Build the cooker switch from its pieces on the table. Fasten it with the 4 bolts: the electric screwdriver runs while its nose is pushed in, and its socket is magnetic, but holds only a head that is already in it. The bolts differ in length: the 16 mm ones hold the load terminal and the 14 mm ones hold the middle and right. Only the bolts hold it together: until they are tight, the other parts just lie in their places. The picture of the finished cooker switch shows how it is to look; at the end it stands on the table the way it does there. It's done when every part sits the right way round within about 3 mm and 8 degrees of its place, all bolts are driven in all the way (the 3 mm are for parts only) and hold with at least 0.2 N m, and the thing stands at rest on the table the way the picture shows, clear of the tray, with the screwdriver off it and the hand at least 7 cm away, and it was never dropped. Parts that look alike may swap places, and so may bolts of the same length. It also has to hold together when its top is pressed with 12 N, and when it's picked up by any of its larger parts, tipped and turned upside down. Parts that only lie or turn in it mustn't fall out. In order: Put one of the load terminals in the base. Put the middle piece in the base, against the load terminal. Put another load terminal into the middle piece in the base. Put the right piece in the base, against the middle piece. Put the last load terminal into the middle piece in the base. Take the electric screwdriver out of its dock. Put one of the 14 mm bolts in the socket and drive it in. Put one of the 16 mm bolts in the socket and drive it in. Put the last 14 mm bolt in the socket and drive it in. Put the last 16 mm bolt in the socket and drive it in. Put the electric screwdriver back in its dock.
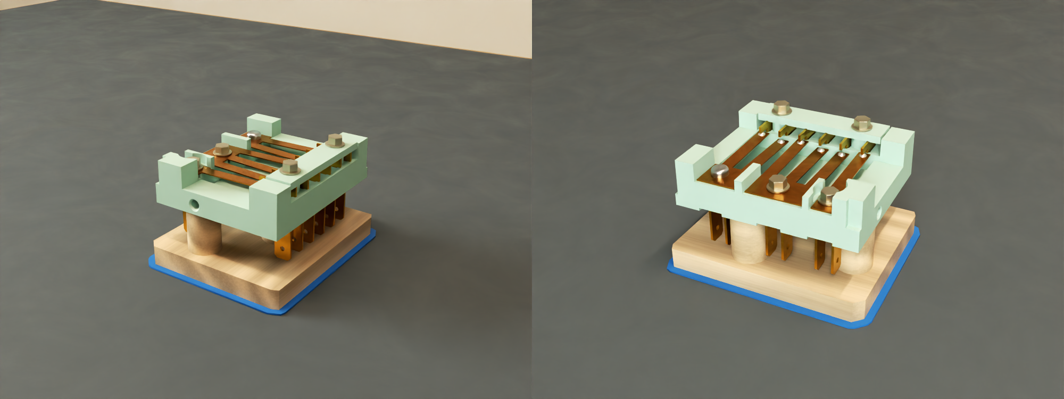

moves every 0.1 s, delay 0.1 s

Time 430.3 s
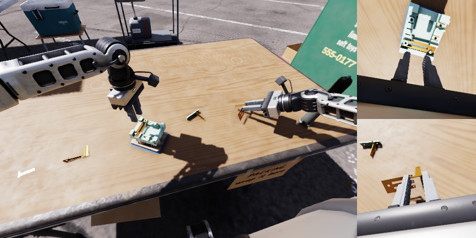C549 R571612367432557546556499583023e618549279 L463597336506600497474499403024e414536285 E485549

R473483487497499495500 L455506481499488501500
R467487489496499493500 L455506479500488501495
R463492490496498491500 L454507480500488501500
R460493490495498490500 L452507481500488501500
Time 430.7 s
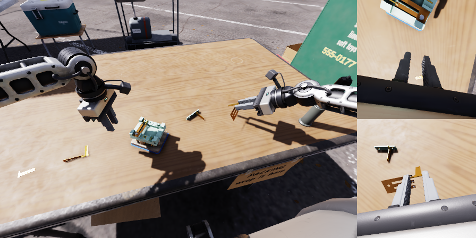C549 R559605361436564543554498584023e621541277 L444599328505600498492498400022e398537275 E485549

R459493490495498490500 L451506481499488502500
R459493491495498489500 L451506481499488502500
R461494490495498489500 L452505481500488501500
R462493491495498489500e482509525 L452503480500488501500
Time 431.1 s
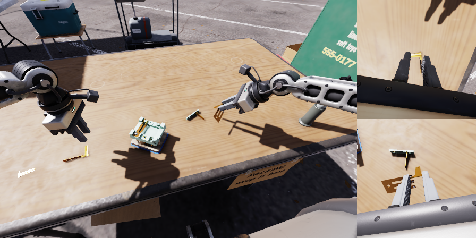C549 R541602357446576535550496586023e617543284 L423602320503600498510498401022e386537261 E485549

R462493490495498490500 L452502480500488501500
R461494490495498490500 L452502480500488501500
R461494489494498490500 L450503479500488501500
R462493490494498489500 L449505479500488502500
